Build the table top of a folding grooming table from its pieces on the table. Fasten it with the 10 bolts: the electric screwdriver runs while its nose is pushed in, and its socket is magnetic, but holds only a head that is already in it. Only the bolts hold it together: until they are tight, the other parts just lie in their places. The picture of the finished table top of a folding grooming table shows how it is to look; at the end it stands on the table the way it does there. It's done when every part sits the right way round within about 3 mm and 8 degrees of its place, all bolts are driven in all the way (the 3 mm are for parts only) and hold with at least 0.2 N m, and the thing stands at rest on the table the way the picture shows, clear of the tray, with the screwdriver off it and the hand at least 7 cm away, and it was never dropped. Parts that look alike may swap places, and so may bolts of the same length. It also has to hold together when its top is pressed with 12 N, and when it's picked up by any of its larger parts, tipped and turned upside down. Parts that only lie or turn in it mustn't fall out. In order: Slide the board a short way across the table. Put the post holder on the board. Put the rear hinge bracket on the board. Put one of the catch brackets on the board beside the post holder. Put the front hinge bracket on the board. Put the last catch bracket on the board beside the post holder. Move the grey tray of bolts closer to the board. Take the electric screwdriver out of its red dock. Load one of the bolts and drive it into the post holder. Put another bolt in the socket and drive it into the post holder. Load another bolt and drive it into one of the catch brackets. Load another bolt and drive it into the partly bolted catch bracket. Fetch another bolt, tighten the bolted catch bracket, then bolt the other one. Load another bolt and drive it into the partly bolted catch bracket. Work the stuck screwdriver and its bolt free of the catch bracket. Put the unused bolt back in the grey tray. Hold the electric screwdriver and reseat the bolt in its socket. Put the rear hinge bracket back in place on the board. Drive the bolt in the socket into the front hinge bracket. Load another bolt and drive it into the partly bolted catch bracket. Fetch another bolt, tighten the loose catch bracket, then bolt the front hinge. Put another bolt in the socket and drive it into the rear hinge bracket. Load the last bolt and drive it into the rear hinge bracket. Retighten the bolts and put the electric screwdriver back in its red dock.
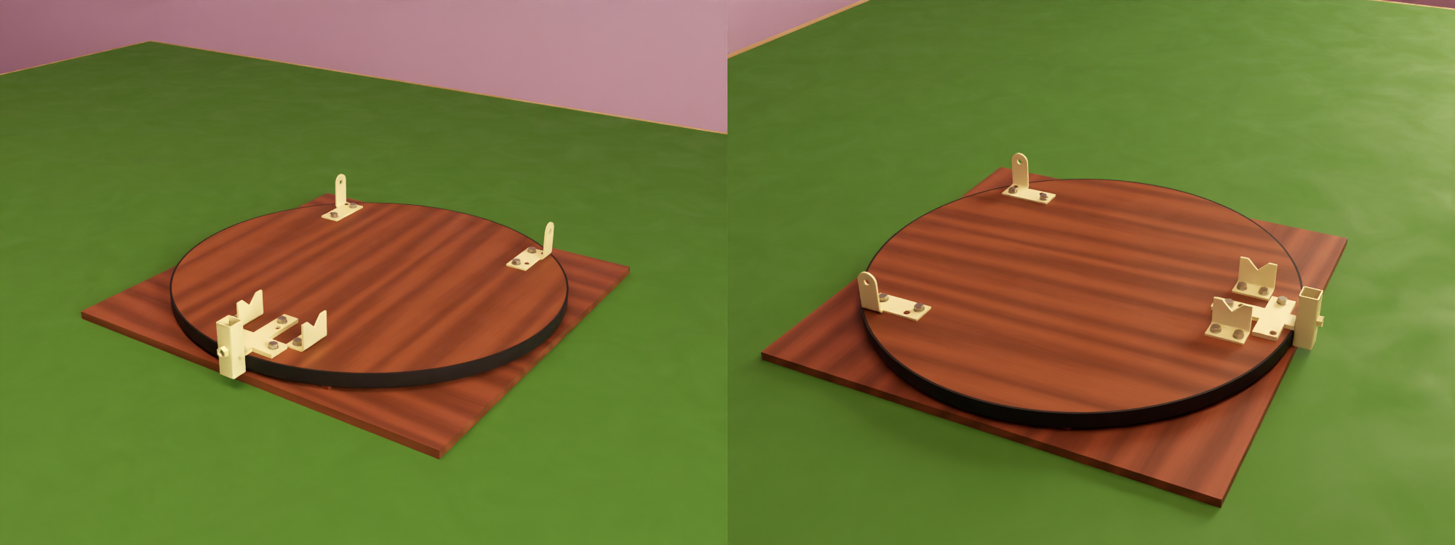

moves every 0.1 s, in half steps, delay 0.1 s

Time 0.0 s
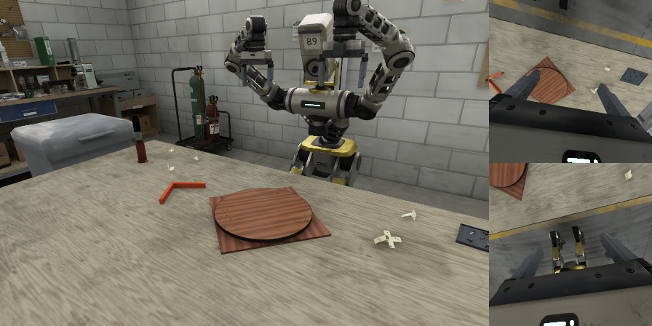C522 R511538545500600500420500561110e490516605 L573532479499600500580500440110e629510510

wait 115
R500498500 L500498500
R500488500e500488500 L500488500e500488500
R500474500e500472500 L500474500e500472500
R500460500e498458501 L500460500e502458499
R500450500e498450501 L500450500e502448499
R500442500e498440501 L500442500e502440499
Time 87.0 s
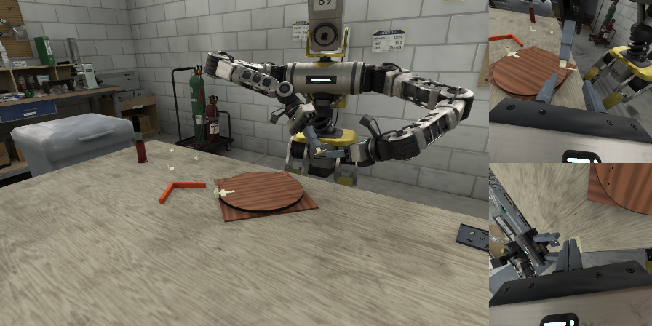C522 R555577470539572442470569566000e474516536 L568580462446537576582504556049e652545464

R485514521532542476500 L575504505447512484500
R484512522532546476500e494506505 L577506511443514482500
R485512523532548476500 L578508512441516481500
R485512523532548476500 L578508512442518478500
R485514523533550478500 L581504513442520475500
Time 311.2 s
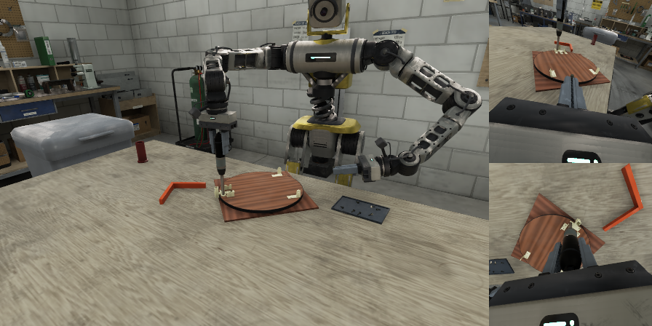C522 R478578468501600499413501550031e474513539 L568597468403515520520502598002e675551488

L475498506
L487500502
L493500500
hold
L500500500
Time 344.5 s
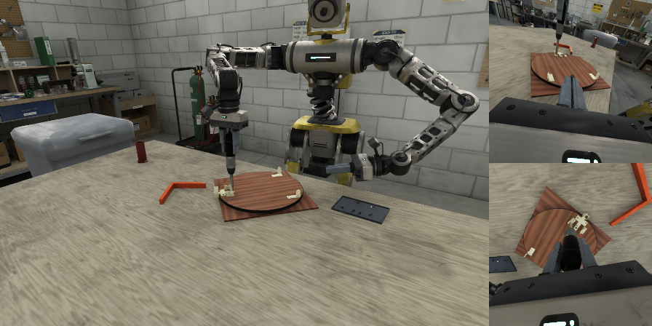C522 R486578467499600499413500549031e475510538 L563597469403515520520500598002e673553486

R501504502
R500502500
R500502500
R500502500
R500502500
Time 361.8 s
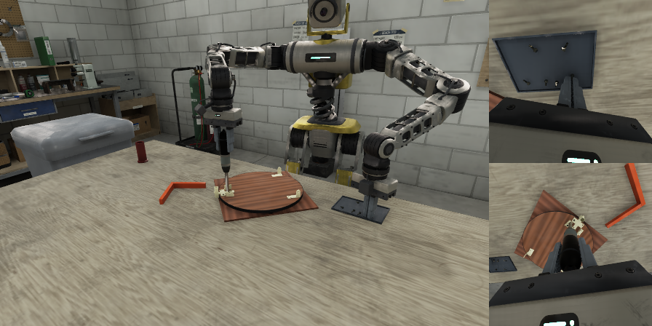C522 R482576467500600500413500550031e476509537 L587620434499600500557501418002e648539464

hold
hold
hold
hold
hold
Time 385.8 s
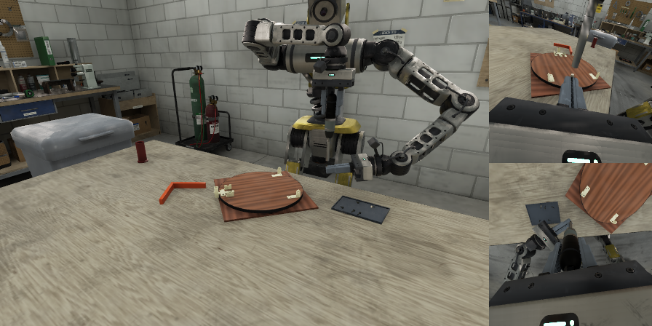C522 R564551469500600500413500550031e511492518 L563596469403515520520500598002e673552486

R497516502
R498518501
R500516500
R500512500
R500512500
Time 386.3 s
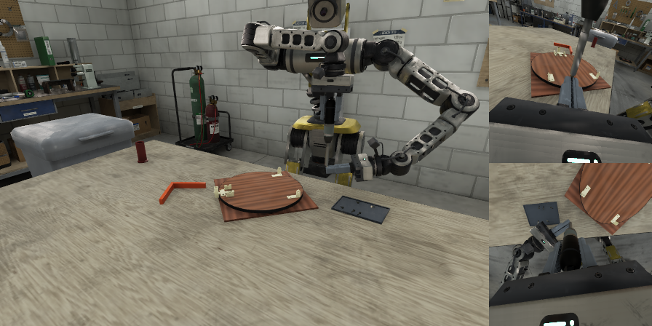C522 R563555469500600500413500550031e510494517 L563597469403515520520500598002e673552486

R500514500
R500514500
R500512500
hold
R498504501
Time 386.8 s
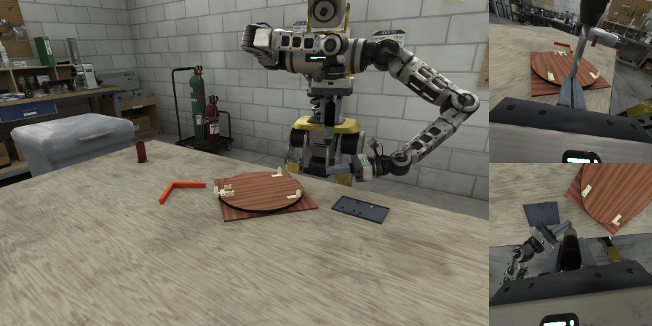C522 R563557469501600500413501550031e510495517 L563597469403516520520500598001e673552486

R498502501
R500500500 L500494500
R501498502
R501498502
hold
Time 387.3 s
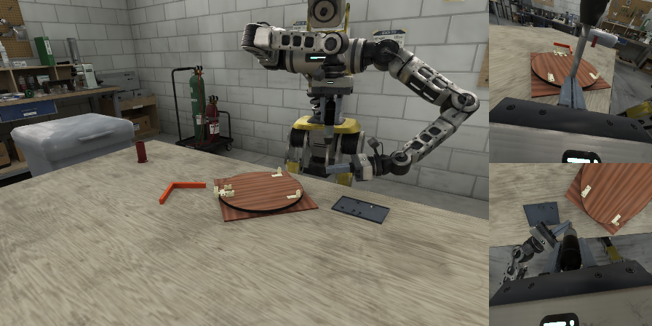C522 R563556469500600500413500550031e510495517 L563597469403515520520500598001e673552486

hold
hold
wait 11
L500498500501500502514
L500500500501500502506
L500500500500500500506
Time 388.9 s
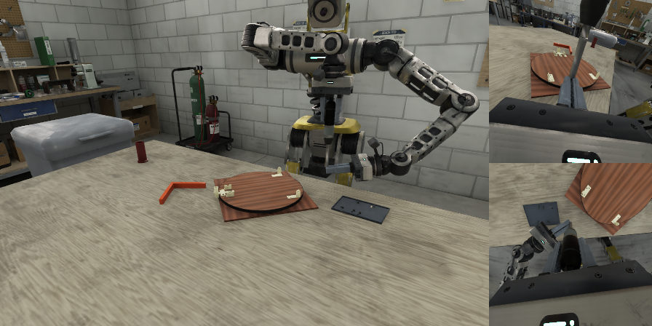C522 R563556469500600500413500550031e510495517 L563596469403514520521500598014e673552486

hold
hold
R501494502 L502502499
R501490502 L504502499
R492486503 L515502497
R478484504501500502500 L526502496
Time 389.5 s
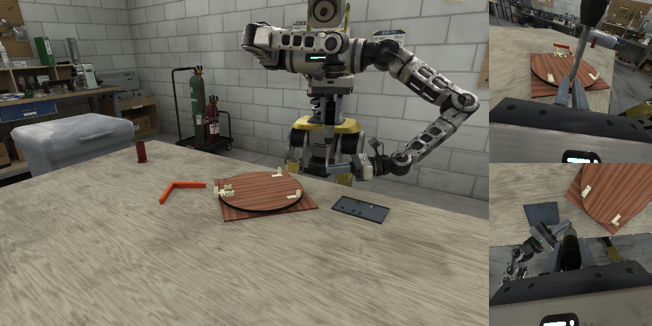C522 R563555469500600500413500550031e510495517 L564596469403515520521500598007e673552486

R455490506499500506500e472484516 L531500492506498495500
R433500510498500507500 L532500489513496488500
R416508514498500507500 L523504488522492479500
R403516516496500508500 L513510488532490469500
R401518517497500510500 L503514488539486462506
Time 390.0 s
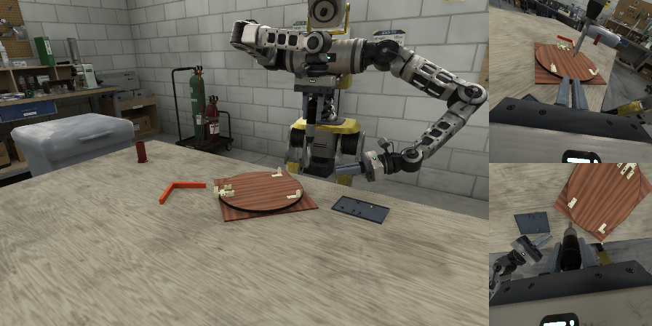C522 R547555472495600498413497550031e500492522 L571597466405523518515486598007e677547486

R403518516497500510500 L497516485542482459500
R402520515497500510500e447498539 L497516485544478458497
R400524516497500510500 L498516487543476457500
R400522516497500510500 L499516486541474458500
R400522519497500510500 L499516486539470459500
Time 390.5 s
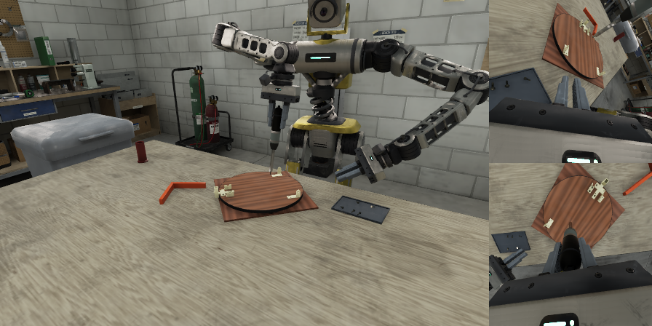C522 R521562476487599495414491550031e484493533 L570601463416551516486449585010e675536477

R400522519497500510500 L499516486537466458500
R403524516497500510500 L498516487535464460500e449436451
R415522512498500507500 L499516486534462458500
R432516512499500506500 L503514483531458458500e431430456
R455508510498500504500 L504514485528456460500
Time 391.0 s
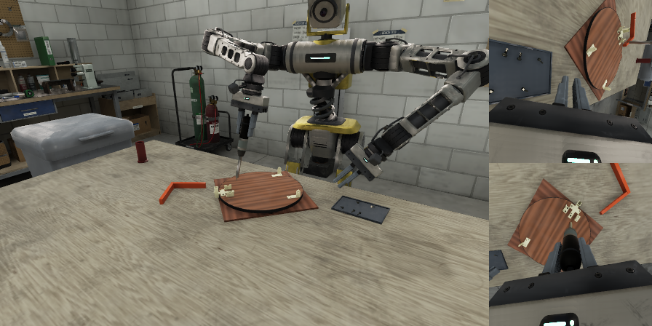C522 R496568481480598492414486550031e473496544 L570606459435575513442440555010e663521465

R478502507 L502516486526454461500e427448471
R492500503e499498506 L503516483523452461500e436466480
L503512483519450461500e451484487
R502496499500500503500 L501510484515448462500e460500489
L501514484513446463500e464518492
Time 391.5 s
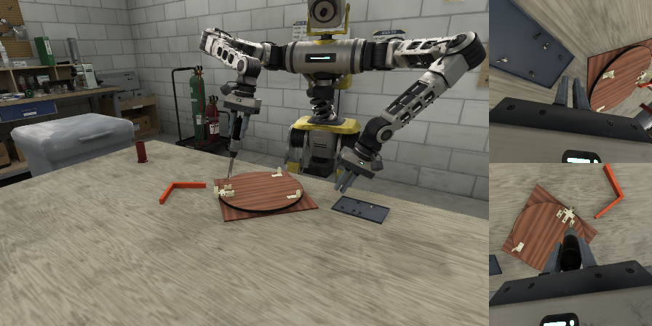C522 R491569482478597491415485550031e470496548 L570609455460591507409459511010e646510459

L501514484510446463500e468528494
Re498502501 L502512486507446465500e466530495
L501506487504448468500
L502508489500452470500
L501512492500462476500
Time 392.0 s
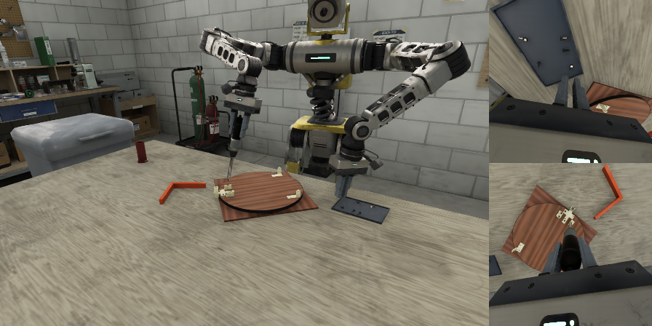C522 R491569482477597491415485550031e471496548 L571612451489599501408490463010e636515457

R500498500 L501504492498472484500
L502500496500484493500
L502500499500494497500
hold
hold
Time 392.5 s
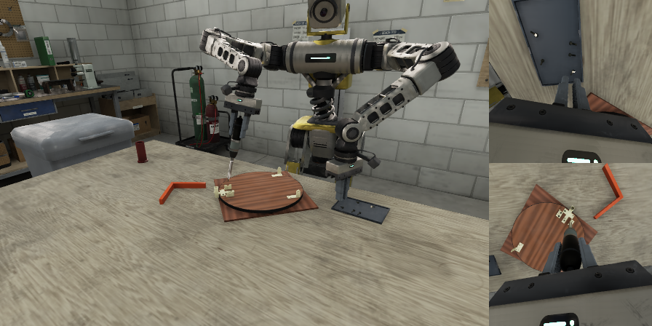C522 R491569482477597491415485550031e471496547 L571613450500600500415500447010e629515456

hold
hold
hold
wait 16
R502504503 L500506500500502500500
R504510505 L501516502500506500500
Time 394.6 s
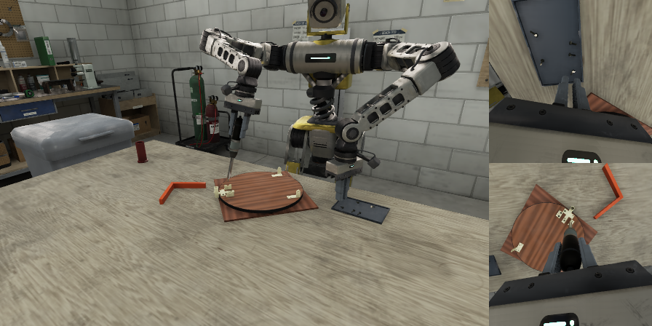C522 R491569482477597491415485550031e471496548 L571613450499600500415500447010e629515456

R504518509 L501526502502508499500
R505524511 L500528500503506500503
R501524509 L500524500501504502503
R499520506 L500518500500502500494e501520502
R500514503 L500510500
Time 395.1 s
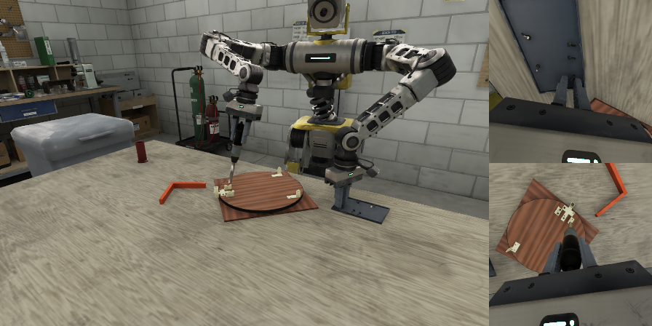C522 R492575484477597491415485550031e470498548 L571620450499600501412500452013e628519457

R501508502 L500504500500500500487
R502502499500500497500
R499500498502500496500
R486496495505500489500 L503502500
R477496492507500482500
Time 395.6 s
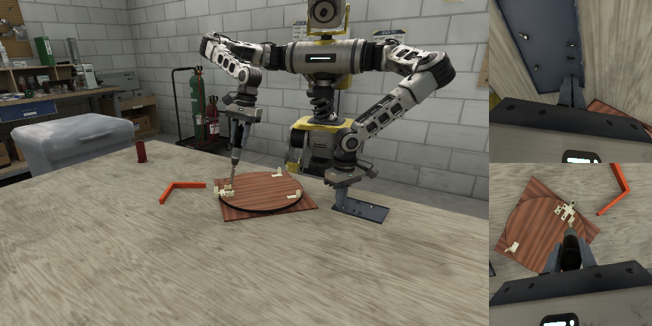C522 R492576484480598492414486550031e470500548 L571620450499600501412500452002e628521457

R467498489506500478500
R466498488508500477500
R470500490506500481500
R478502494505500489500
R488502497502500496500
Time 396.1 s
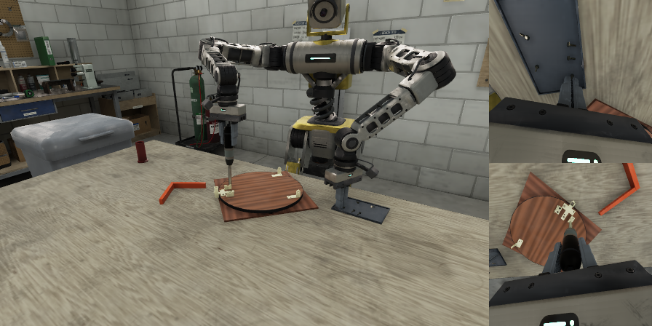C522 R484575481499600499413500549031e468504550 L571620450499600501412500452002e628521457

R493502498
hold
hold
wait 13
R500500500 L500498500
R500498500500500500500 L500492500
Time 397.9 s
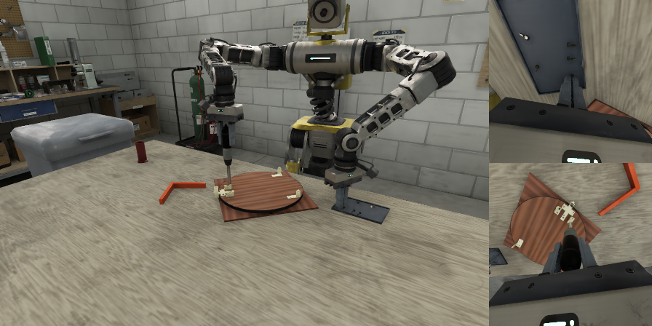C522 R483575481500600500413501549031e467504550 L571620450499600501412500452002e628521457

R498492501 L498480501
R498486501 L498472501500502503500
R503480500 L500466503500510507500
R508478501498500504500 L501466504501520512500
R517480503495500514500 L499474508501532522500
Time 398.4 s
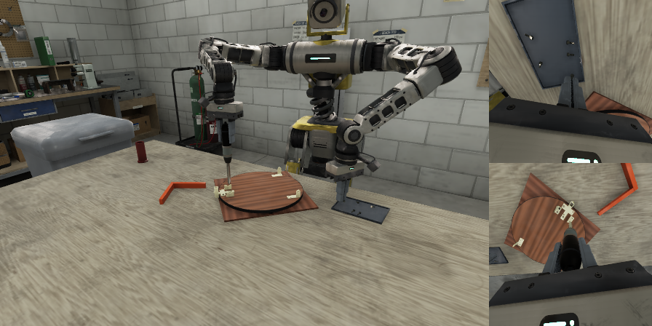C522 R483573481500600499413500549031e467503550 L571614450496600501410497456002e631518457

R526482506491500521500e506468498 L498484511498544528500
R534484505489500525500 L498490514498550534500
R532486504490500524500 L499490516496552535500
R522492503495500516500 L499492516492552536500
R511496502497500510500 L499490516488552538500
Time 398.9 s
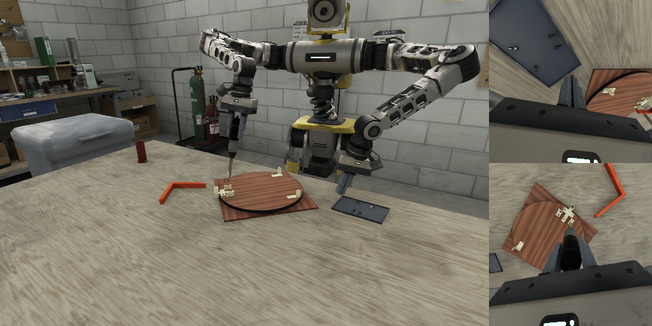C522 R490569482480597491414486550031e470496549 L570609454467594506406467502002e648518459

L499488516485552538500
R500498500 L499488516481550539500
L499490516478548541500
L501490514475544540500
L501488514472544540500
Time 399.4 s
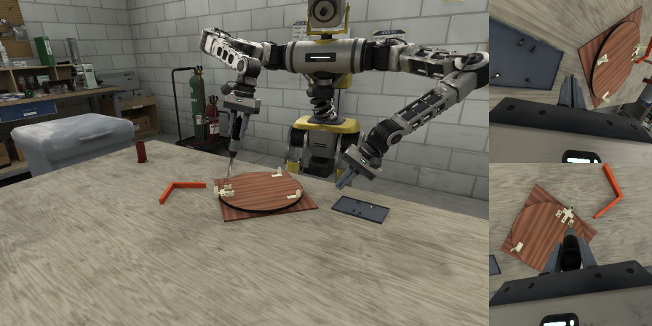C522 R491569483478597491415485550031e470496548 L570607458442581511430443544002e660522464

L499488516471542541500
L501488514468538541500
L501488514465536540500
L501486514463534542500
L501486514462530543500
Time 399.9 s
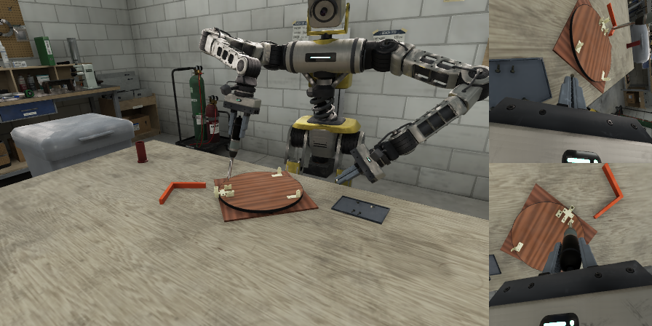C522 R491569483478597491415485550031e470496548 L570603461421559516473444578002e671533473

L502484516459528545500
L502484516456526545500
L502486513455522543500
L501486514455518543500
L493486515459514539500
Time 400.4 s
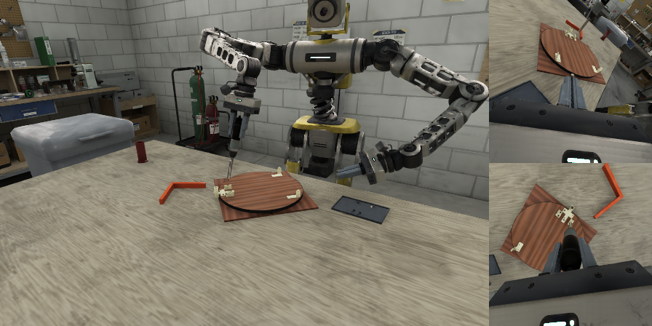C522 R491569482478597491415485550031e470496548 L571600465407531518510475596002e677545484

L485488513466510532500
L474490512478506521500
L467492512488504511500
L470496507
L479498505498500501500
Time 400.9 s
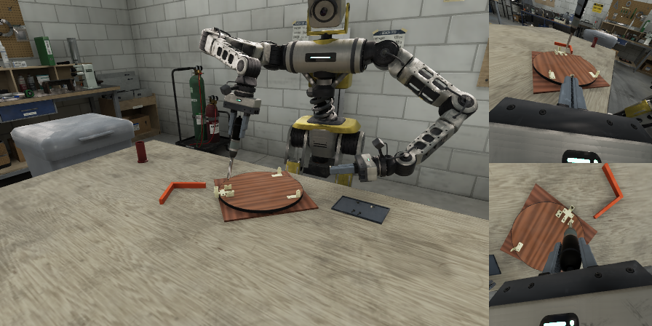C522 R491569483478597491415485550031e470496548 L565597468403515520520500598002e674554489

L490498503
hold
hold
L500500500
hold
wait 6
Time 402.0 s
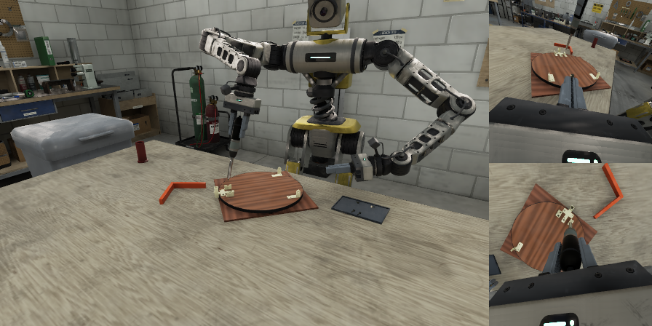C522 R491569482478597491415485550031e470496548 L563597469403515520520500598002e673555489

hold
hold
hold
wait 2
R502504503
R504510505
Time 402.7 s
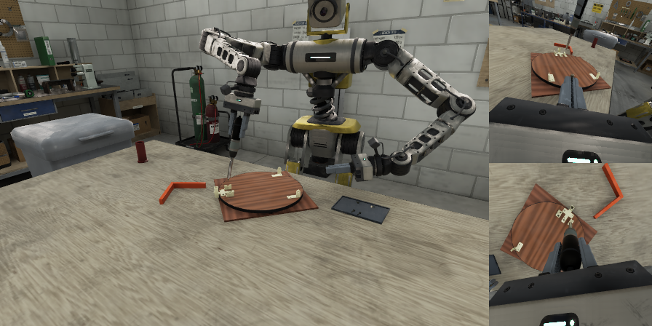C522 R491569482478597491415485550031e470496548 L563597469403515520520500598002e673555489

R503518508
R501524509
R503524508
R504520505
R502514503
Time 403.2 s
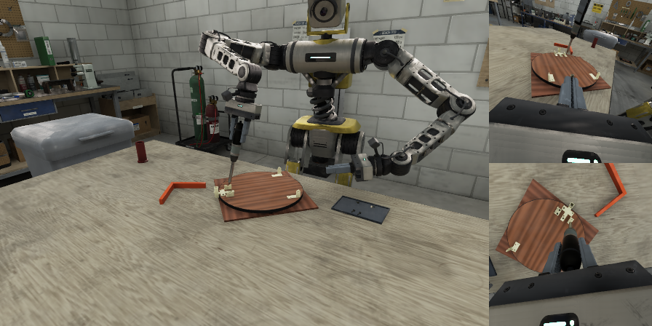C522 R491574484478597491415485550031e469498548 L563597469403515520520500598002e673555489

R501508502
R499502498500500497500
R495500496501500494500
R487498492505500489500
R477498489507500482500
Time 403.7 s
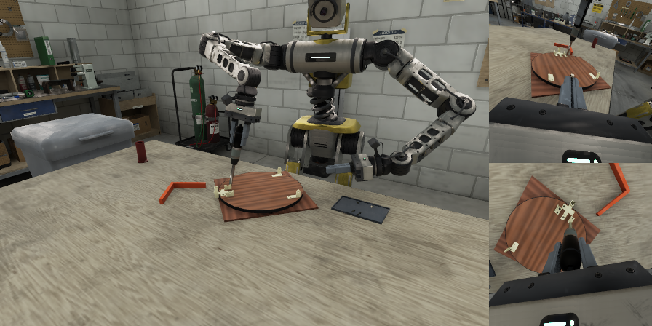C522 R491576484480598491414487550031e469499548 L563597469403515520520500598002e673555489

R471498487509500479500
R469500488508500477500
R473502490506500481500
R480504493503500488500
R489504495
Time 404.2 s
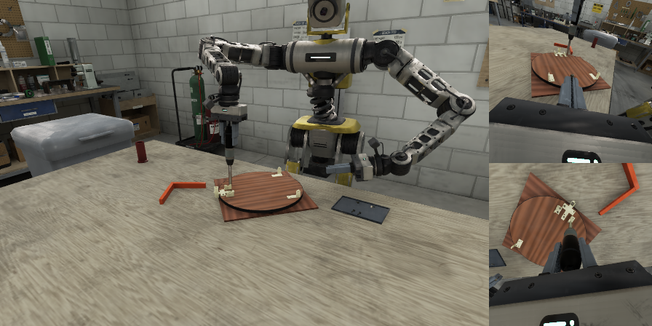C522 R484575481498600499413499550031e468503550 L563597469403515520520500598002e673555489

hold
R497504500
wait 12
R500502500
R500500500
R500496500500500500500
